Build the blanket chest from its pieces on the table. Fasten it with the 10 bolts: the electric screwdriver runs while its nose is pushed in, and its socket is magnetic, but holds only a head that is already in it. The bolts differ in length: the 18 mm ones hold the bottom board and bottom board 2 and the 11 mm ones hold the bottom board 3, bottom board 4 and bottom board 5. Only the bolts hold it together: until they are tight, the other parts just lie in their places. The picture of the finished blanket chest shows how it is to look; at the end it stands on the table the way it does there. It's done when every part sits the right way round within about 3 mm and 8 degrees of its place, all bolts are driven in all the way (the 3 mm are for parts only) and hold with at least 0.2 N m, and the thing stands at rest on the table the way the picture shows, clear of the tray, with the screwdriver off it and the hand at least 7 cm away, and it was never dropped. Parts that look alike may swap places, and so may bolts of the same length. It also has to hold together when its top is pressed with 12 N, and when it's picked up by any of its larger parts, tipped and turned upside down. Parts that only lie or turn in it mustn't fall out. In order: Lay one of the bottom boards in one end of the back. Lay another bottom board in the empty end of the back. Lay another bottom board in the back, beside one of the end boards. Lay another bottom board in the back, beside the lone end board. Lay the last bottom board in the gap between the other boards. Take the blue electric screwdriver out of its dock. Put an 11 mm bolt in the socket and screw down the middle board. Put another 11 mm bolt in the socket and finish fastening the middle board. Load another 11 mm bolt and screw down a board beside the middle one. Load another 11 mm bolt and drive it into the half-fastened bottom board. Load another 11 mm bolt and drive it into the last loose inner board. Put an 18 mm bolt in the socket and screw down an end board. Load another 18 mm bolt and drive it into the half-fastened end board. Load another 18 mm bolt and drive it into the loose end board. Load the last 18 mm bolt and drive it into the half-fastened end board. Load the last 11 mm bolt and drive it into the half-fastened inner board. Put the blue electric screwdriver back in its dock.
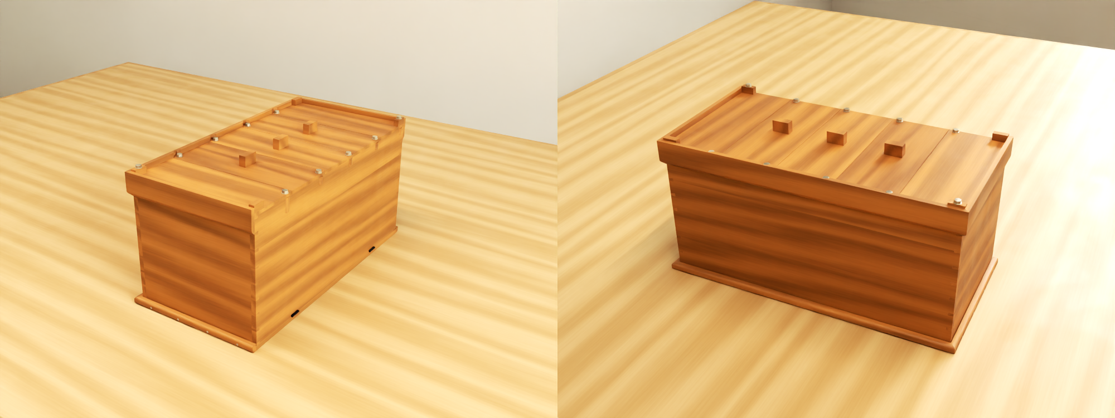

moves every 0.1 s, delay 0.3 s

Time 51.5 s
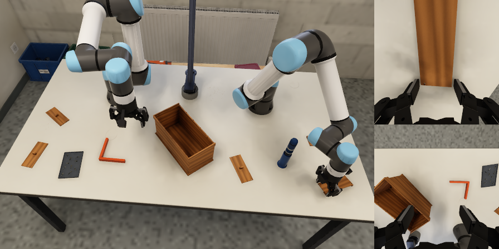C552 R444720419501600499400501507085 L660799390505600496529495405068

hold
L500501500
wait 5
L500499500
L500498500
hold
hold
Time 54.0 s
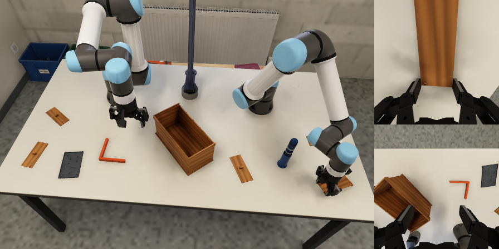C552 R444720419501600499400501507085 L659799390505600496529495405062

hold
hold
hold
hold
hold
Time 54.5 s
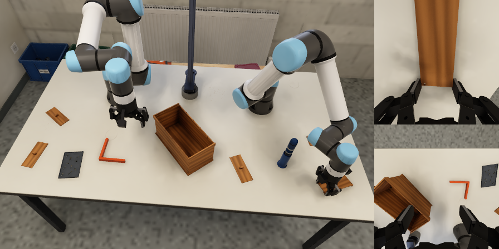C552 R444720419501600499400501507085 L659799390504600497529495404059

L500501500499500499490
L501500500
L501498500499500500500
L501497500
L501496500
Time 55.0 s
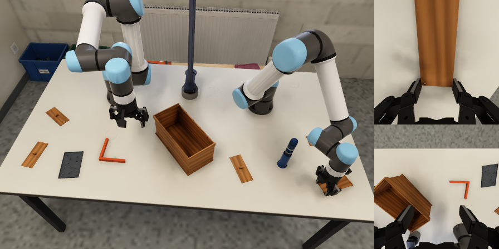C552 R444720419501600499400501507085 L659799390505600496529495405059

L500496499
L500496499
hold
hold
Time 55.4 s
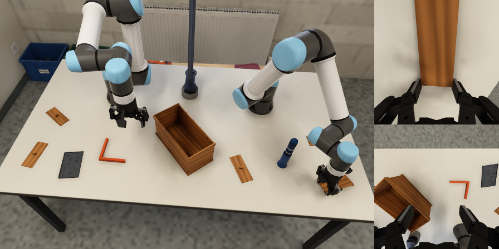C552 R444720419501600499400501507085 L660798390505600496529494405059

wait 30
R502500500500500499460 L500497501
R505499501500500497460 L499492501
R510499502499501495460 L495484503500501502500
R516499503499502491474 L488474506499502505500
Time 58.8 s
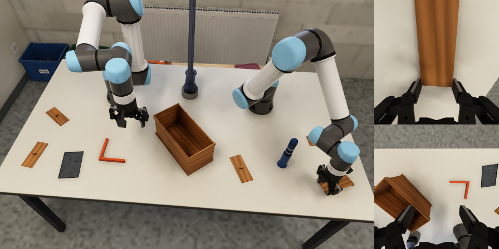C552 R445720419502600499400502507079 L660797390505600496529494405059

R522500504499502487500 L481465508498504508500
R527500506498503484500 L475460508498505510500
R531499507498503483500 L470458509499505511500
R532497507497503482500 L468458510499506512500
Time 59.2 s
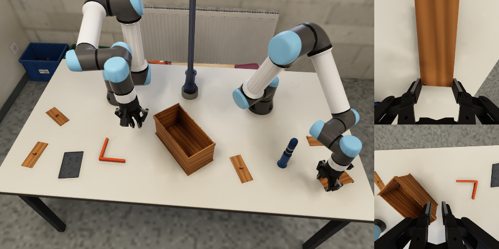C552 R451720420514599498401514509022 L655786393498600493526494404059

R531497507497503481500 L469459511499506513500
R531498508497503481500 L470458512499506513500
R531499507497503482500 L470458512499506513500
R531498507497503482500 L469459511499506513500
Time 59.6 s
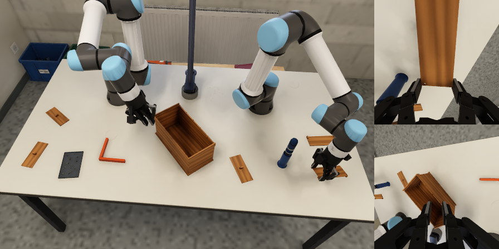C552 R465719424538592494409539512022 L642768397482598491519495402059

R531498506496503481500 L469460510500506513500
R531498505496503481500 L469460511500506513500
R531499505496503481500 L468460512501507514500
R530498507496503481500 L465461513501507515500
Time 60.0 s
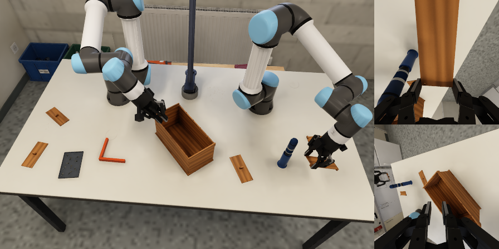C552 R478718427560579488422562514022 L628750401464593491511495401059

R531497507495503482500 L463461514501507515500
R531496507495503482500 L464462513501507514500
R531497507495503481500 L465462513502508515500
R531497506495503481500 L465462514502508516500
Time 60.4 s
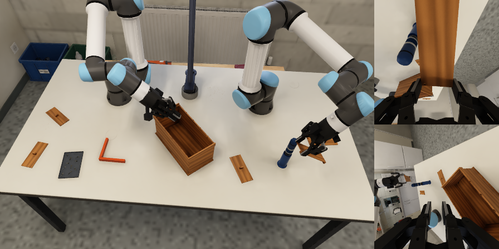C552 R492717430578560481442580513022 L613733407446584495503496400059

R532497506495503482500 L463468514503508516500
R531498506495503482500 L459479515503509517500
R530498507494502481500 L458490516504509518500
R531499508494502481500 L458497517504509518500
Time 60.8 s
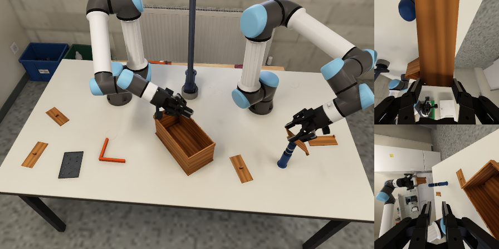C552 R505716433589537474464593509022 L597717413430571503492497400059

R529499508495502482500 L458500517505509518500
R525499506495502484500 L458501515505509518500
R518500504496501488500 L459500514505509517500
R512500503497500492500 L460499515506509517500
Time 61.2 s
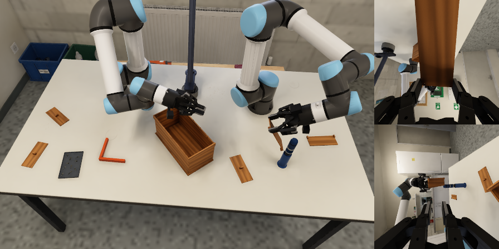C552 R518715436594512468489599503022 L579715420416551517480499402059

R507500501498500495500 L459498517506509517500
L458499518507508517500
R500500500 L460500517507508515500
L465500514506507513500
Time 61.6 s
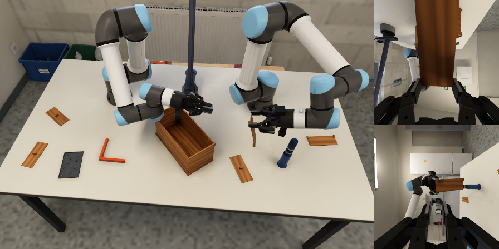C552 R524715438594499466501600499022 L561714427409528531467499406059

L473500511505506510500
L483500507504504507500
L492500504502502504500
hold
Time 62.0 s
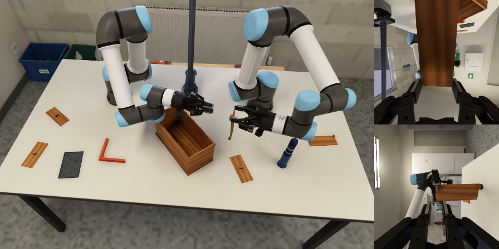C552 R524715438594498466501600499022 L546714433410508542458500409059

hold
hold
hold
hold
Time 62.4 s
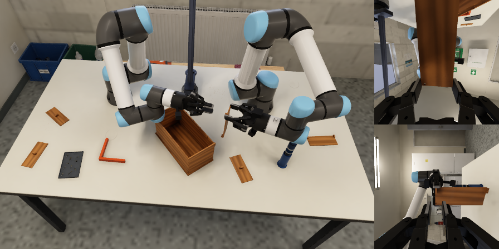C552 R524715438594498467501600499022 L544714434410504544456500410059

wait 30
R504500498
R509499496
R516499492500501500500
R521499489
R521499491
R518499493501501500500
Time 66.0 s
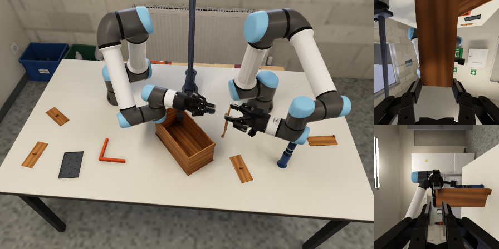C552 R528714436594498466501600499022 L544714434410504544456500410059

R512499495
R508500497500500500500
R505501498
R503500499
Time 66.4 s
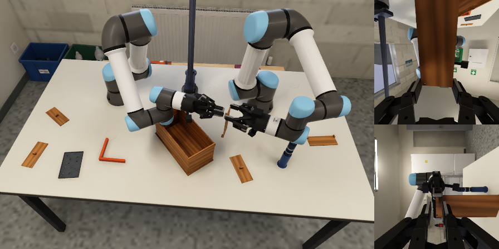C552 R536714432594499465501600500022 L544714434410504544456500410059

R501500499
hold
R500500500
R500500500500500500478
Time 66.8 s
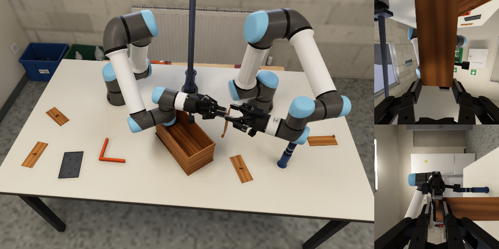C552 R537714432594499466501600500022 L544714434410504544456500410059

R500500500
hold
hold
hold
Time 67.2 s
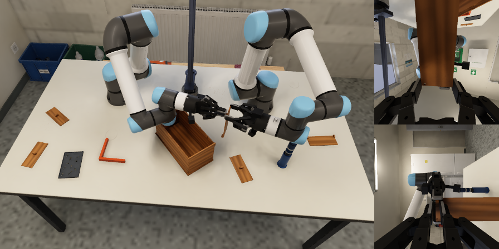C552 R537714432594499466501600500005 L544714434410504544456500410059

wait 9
L500501500500500500515
L500501500500500500509
hold
hold
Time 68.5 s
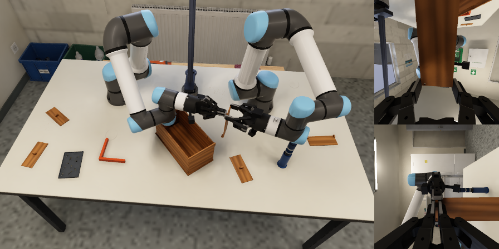C552 R537714432594499465501600500005 L544714434410504544456500410060

hold
hold
R499500501 L501499500
R497500502 L505499498
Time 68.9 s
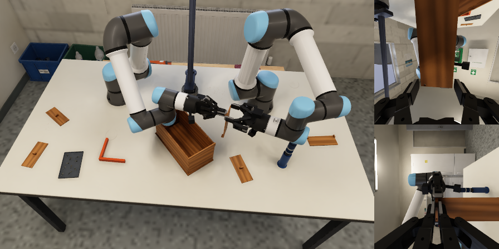C552 R537714432594499465501600500005 L544714434410504544456500410068

R493500504 L511499494
R486500506 L519499490
R482500507 L524499487
R481500508 L525499486
R483500506 L522499488
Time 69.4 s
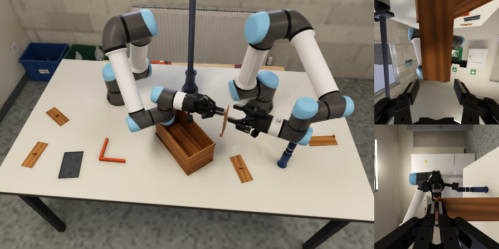C552 R535714433594499465501600500005 L547714432410504544456500410068

R488500504 L516500493
R493500502 L509500497
R497500501
hold
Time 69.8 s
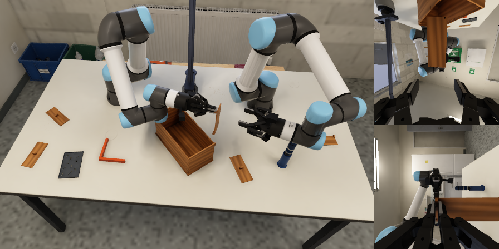C552 R527714436594499465501600500005 L558714427410504544456500410068

R500500500
hold
hold
hold
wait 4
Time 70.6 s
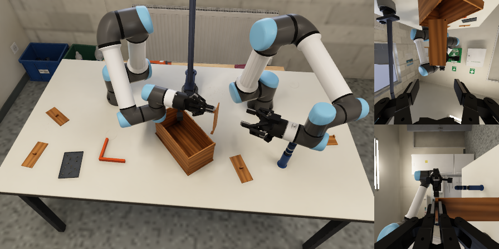C552 R526714436594499465501600500005 L559714426410504544456500410068

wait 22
R500500500500500501500 L502501501500501500460
R500501501501499502500 L507503502499501499460
R501502501502497504500 L516507503498503496467
R501503500502495507500 L526513505496505493500
R501504499503494510500 L534517507494507491500
R501506500504493513500 L541519508493509489500
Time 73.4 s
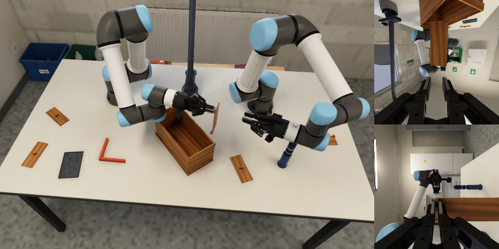C552 R526715437594501467499600501005 L561715427411506545455499411029

R502506501504491515500 L546519509492511487500
R501507502504491516500 L548519509491511487500
R500507502503491516500 L547519509490511487500
R500507502502492516500 L545520509490511487500
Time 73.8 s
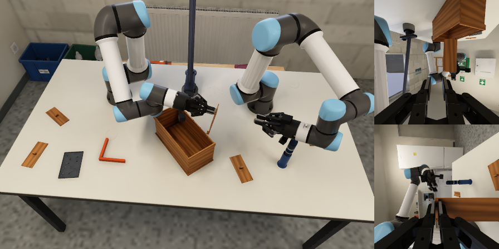C552 R527717436596520479481598504005 L580723431420525555444499417023

R501507502502492517500 L546522510490511488500
R500507502501492517500 L548523511489511489500
R500507502500491517500 L550523512489512489500
R500507501500491516500 L549521512489512488500
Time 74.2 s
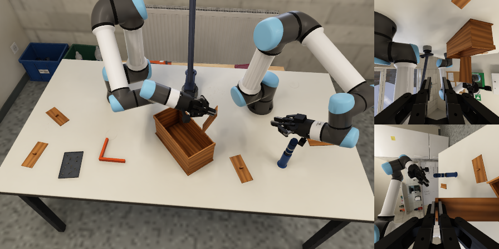C552 R527720437591541493459591503005 L600732435434546560432499427023

R500508501500491516500 L549521512488511489500
R500508501499491516500 L549521511487511490500
R500509501499491517500 L550524511487511490500
R500511501498491516500 L549524511487511491500
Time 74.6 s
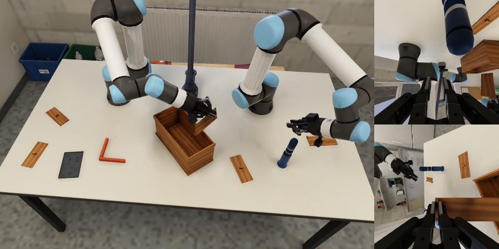C552 R528723437581559503441581497005 L619740440450562561422499437023

R501512502497491516500 L549525513487511491500
R501512501497491515500 L547524514487511491500
R501512501497491515500 L546524515486511492500
R500513500496491515500 L544525514486511493500
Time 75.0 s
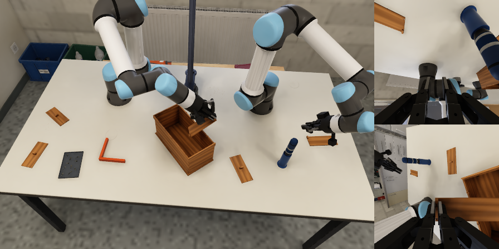C552 R528728437561578512424562484005 L643752445469579552413498451023

R500515500495491515500 L543525513486511493500
R500517499495491515500 L544524512486511493500
R500517499494491515500 L544523512486510494500
R500518500494491515500 L544524514485510495500
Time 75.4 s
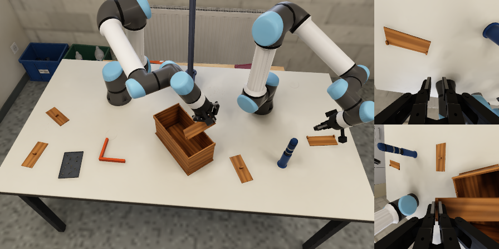C552 R528734438541590514415543469005 L662763452484591539406498465023

R500518500493491514500 L543524516485511495500
R500518498493491513500 L543525517485511496500
R500518499493492513500 L540524516486510497500
R501517500493493511500 L534522513488508497500
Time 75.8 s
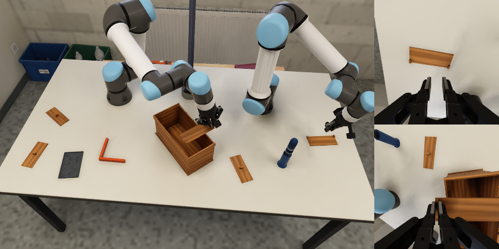C552 R528742437519598509414521454005 L681773458494598520402499480023

R501516500494495508500 L527517510490506497500
R500513501497497505500 L518511506493505498500
R499509501 L510505503
L504502501499501499500
